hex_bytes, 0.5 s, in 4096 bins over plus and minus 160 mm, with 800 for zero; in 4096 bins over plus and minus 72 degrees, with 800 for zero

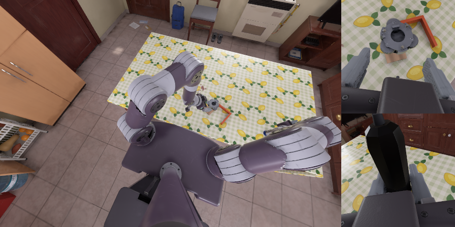R 769 674 191, 91 25 33, 34 0 -94, 38. L 253 724 366, 69 69 20, 28 1 -96, 93. Base. Camera 889, 0 93 37, 100 0 0

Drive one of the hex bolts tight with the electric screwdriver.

9EB7FC788800800800B26800800800800800800017800800800
